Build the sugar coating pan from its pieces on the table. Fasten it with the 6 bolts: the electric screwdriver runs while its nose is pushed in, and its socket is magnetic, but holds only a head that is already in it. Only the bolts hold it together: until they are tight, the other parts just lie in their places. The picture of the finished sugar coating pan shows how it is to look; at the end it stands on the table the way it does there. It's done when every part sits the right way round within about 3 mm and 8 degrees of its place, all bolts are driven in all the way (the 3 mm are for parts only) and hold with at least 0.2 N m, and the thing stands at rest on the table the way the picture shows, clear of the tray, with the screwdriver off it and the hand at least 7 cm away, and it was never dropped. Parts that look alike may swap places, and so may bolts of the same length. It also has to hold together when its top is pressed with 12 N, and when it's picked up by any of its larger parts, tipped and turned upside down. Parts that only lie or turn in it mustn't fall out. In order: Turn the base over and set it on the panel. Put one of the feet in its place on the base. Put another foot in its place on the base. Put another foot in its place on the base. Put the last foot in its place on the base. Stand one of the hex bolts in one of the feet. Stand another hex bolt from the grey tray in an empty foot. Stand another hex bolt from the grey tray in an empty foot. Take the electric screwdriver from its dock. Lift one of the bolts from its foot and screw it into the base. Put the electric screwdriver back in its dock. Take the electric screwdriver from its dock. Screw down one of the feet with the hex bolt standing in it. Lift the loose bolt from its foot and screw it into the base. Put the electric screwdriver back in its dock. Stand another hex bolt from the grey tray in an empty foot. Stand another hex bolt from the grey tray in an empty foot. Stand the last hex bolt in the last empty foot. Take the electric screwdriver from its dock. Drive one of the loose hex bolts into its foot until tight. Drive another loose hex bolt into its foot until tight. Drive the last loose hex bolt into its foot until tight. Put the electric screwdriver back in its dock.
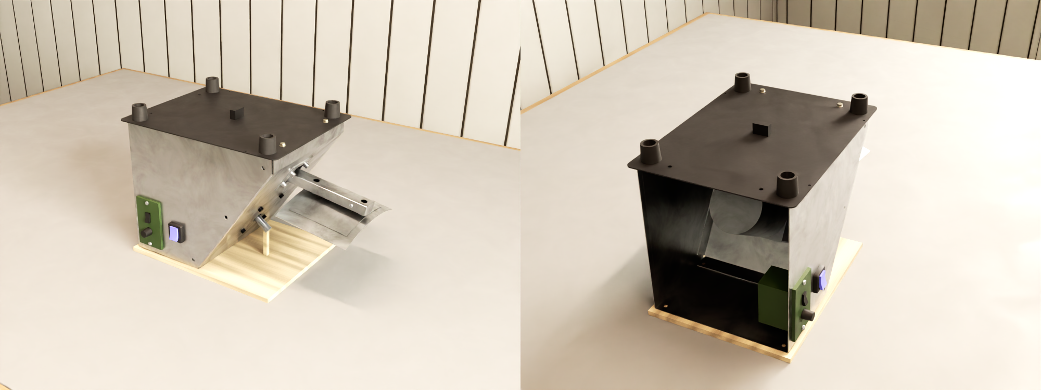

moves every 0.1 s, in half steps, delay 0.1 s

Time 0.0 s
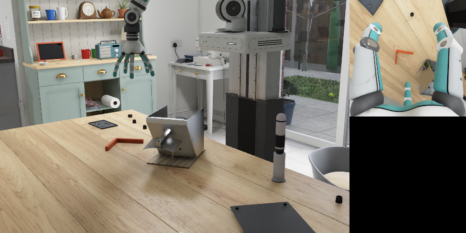C515 R452570726500600500556500417158t500410647i585472647m553573647r447573647l415472647e514427733

R502498501
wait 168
B500504500
B499511500
B498520500
B497529500
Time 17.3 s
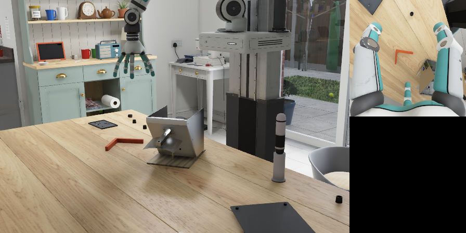C515 R453570725501600500556500417158t500410647i585472647m553573647r447573647l415472647e515427732

B497537501
B497544501
B496550501
B495555500
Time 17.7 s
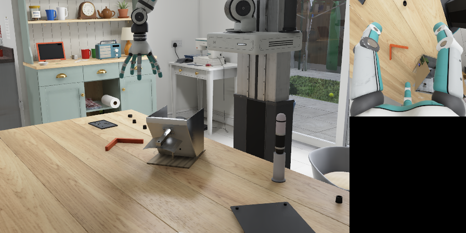C515 R463570713500600500556500417158t500410647i585472647m553573647r447573647l415472647e525427720

B495559500
B495562501
B495564501
B495564501
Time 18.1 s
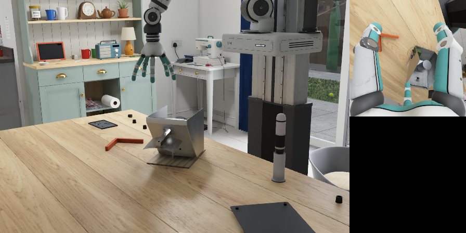C515 R479570693500600500556500417158t500410647i585472647m553573647r447573647l415472647e541427700

B495563501
B495560501
B495557501
B496552501
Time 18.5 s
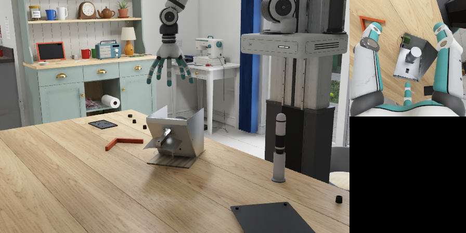C515 R496570671500600500557500418158t500410647i585472647m553573647r447573647l415472647e558427679

B497546500
B497540500
B497533500
B498524501
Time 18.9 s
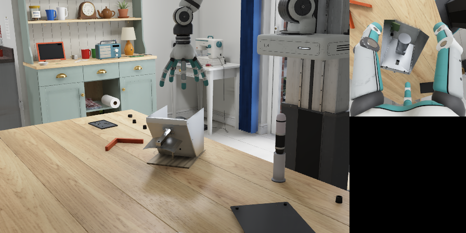C515 R509570654500600501557500418158t500410647i585472647m553573647r447573647l415472647e571427662

B499515501
hold
hold
hold
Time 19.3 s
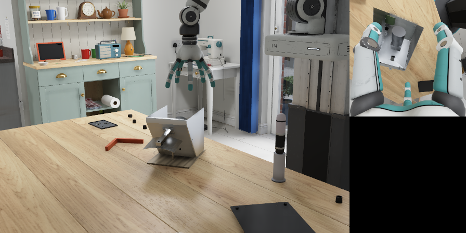C515 R514570649500600501557500418158t500410647i585472647m553573647r447573647l415472647e575427657

hold
hold
hold
hold
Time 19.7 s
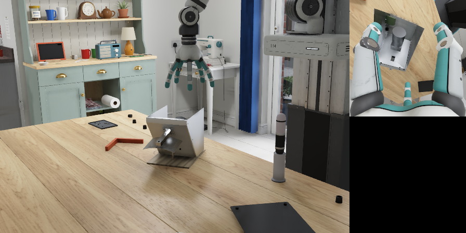C515 R513570649500600500557500418158t500410647i585472647m553573647r447573647l415472647e575427657

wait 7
Ri505498498l495498498
Ri514496493l486496493
Ri518494490l482494490
Ri520494486l480494486
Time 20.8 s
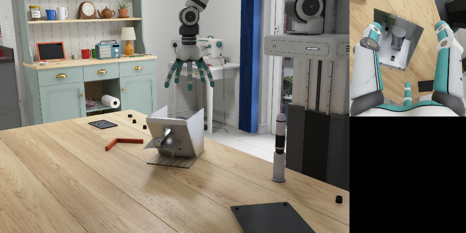C515 R513570649500600500557500418158t500410647i590471645m553573647r447573647l410471645e575427657

Ri516495488l484495488
hold
hold
hold
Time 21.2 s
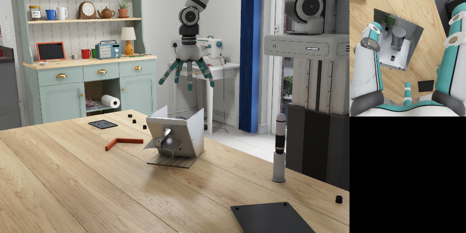C515 R513570649500600500557500418158t500410647i611464631m553573647r447573647l389464631e575427657

hold
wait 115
R503498495500504500500t500502500m499498500r501498500
R505498475497514501500t500506500m496495500r504495500
R507496451496528499500t500509500m495493500r505493500
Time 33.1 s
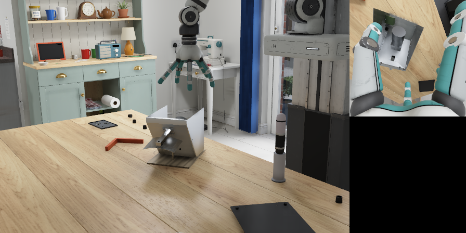C515 R513570648500600500555500416158t500411647i613464629m552571647r448571647l387464629e575427657

R510494429494546498500t500511500m494492500r506492500
R514494417492560497500t500510500m494492500r506492500
R512492416491566496500t500507500m494491500r506491500
R510492422489570495500t500505500m494491500r506491500
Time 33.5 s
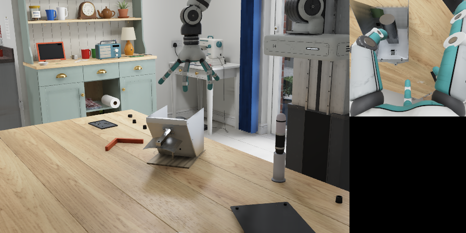C515 R515569632501600496521495402136t500424647i613464629m545562647r455562647l387464629e576427651

R511494428488572492500t500505500m494491500r506491500
R513496431488570492500t500506500m493491500r507491500
R514498437490570490500t500507500m493491500r507491500
R515500440491570489500t500508500m493491500r507491500
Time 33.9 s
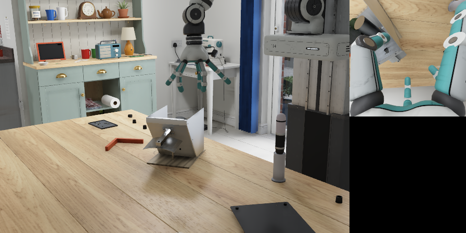C515 R518568616502599488468489406114t500431647i613464629m537551647r463551647l387464629e577427646

R514500441489570488500t500508500m493491500r507491500
R514502444489570488500t500508500m493491500r507491500
R518504447490570486500t500508500m493491500r507491500
R520506446490568483500t500508500m493490500r507490500
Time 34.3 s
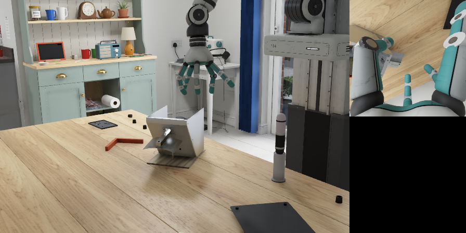C515 R521569602502598480423489437090t500441647i613464629m529541647r471541647l387464629e578428642

R519508448491568482500t500509500m493490500r507490500
R518512447489568480500t500510500m493490500r507490500
R518514447489568480500t500511500m493490500r507490500
R520514446490568479500t500511500m493490500r507490500
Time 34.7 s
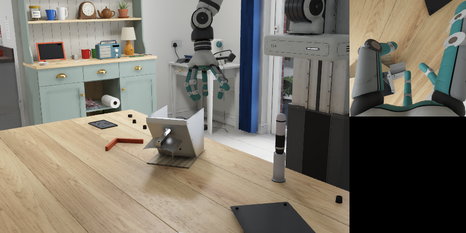C515 R525571590503596472401499484064t500452647i613464629m521529647r479529647l387464629e577430638

R523514446492568477500t500511499m493491499r507491499
R524514448490566476500t500511499m496495499r504495499
R525516449491566474500t500512500m497496500r503496500
R527518451492566473500t500512500m499498500r501498500
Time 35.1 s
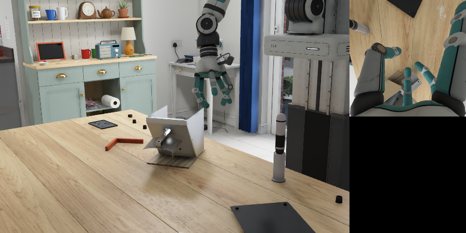C515 R530575578504594465407516534040t500466646i613464629m515520647r485520647l387464629e576432632

R528520449492564473500t500504500
R530522446491564472500t500505497i499500501m496495497r504495497l501500501
R534524441492564470500t500510495i496501503m493490495r507490495l504501503
R538532439493564468500t500516492i494502505m490487492r510487492l506502505
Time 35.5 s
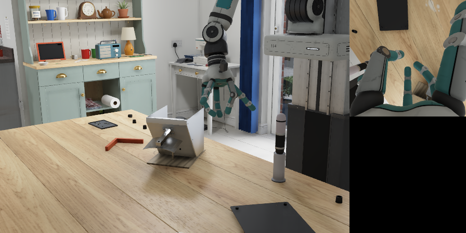C515 R537581563505590457445538575025t500477644i612464630m511515645r489515645l388464630e576437624

R542540436492562470500i494502505l506502505
R543548438491554472500t500506497i494502505m496495497r504495497l506502505
R543556445489538478500t500490507i505498495m507511506r493511506l495498495
R542562456486520485500
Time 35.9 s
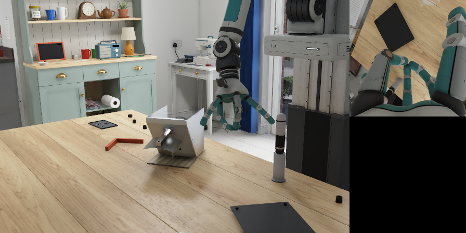C515 R546591549505587450487550586008t500486640i606466635m507508641r493508641l394466635e575446613

R537568467479508492500
R530572477473502496500
R527576485471500499500
R528578491470498501500
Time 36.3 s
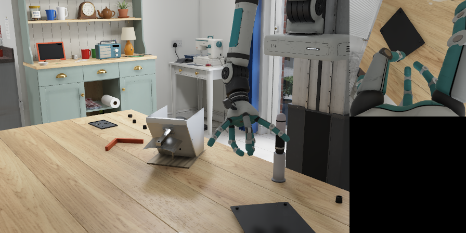C515 R553607542507577437494564577029t500477646i612463629m513518646r487518646l388463629e570461605

R528580495473498501500
R524578500477498498500
R518568503481500499500
R511558505486500500500
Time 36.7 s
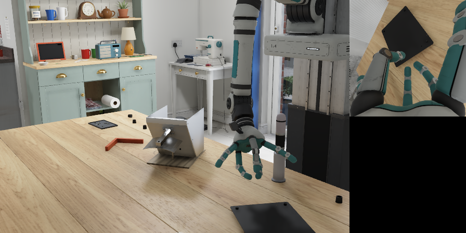C515 R558622541508566426494575566030t500477646i612463629m513518647r487518647l388463629e565477601

R505546506487500501500
R503536507490500500500
R501520506
R501508503
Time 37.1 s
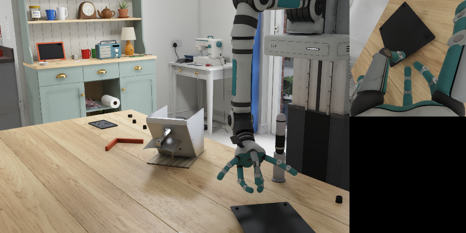C515 R559631541508560421494580560030t500477646i612463629m513518647r487518647l388463629e562491600

hold
hold
R501498503
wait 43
R502498501t500498500m502502500r499502500
R501498496506500502500t500494500m504505500r496505500
R501500488515498503500t500491500m505507500r495507500
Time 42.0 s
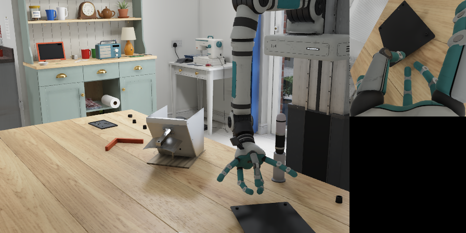C515 R559632541508560421494580560030t500477646i612463629m514519647r486519647l388463629e562493600

R501500484522498503500t500492500m505507500r495507500
R501500484528498502500
R501500484532498503500
R503500485534498504500
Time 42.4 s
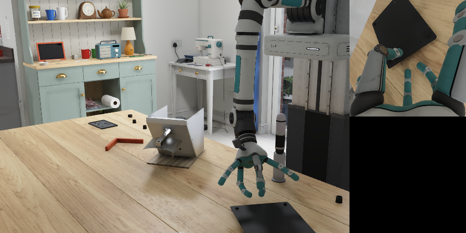C515 R559633538508572431492570571048t500468646i613463629m519526646r481526646l388463629e567488596

R501500484534498504500
R501500484533498506500
R503502485528498505500
R504502488523498502500
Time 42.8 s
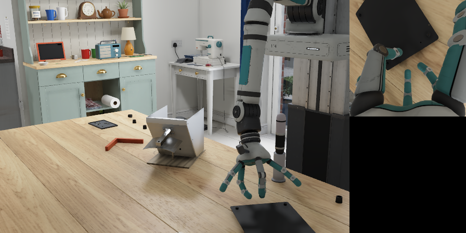C515 R560634535506588453488547587050t500467646i613463629m520527647r481527647l387463629e575482591

R501502488519498501500
R501504488515500503500
R500506490510500502500
R501508491509500501500
